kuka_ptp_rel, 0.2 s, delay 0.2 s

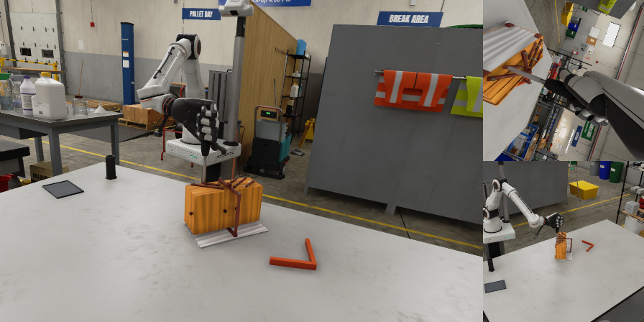R joints -27 27 97 -70 -78 4, 561 527 305, 47 82 -33, -86 51 2, 0, tips 91 136 113, 31 50 89, 8 51 78, -17 52 70, -42 62 70. Torso joints 482. Base. Camera 1172 1024 503, -81 -51 -30, -56 82 10

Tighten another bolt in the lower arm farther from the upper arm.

GRIP(0.5)
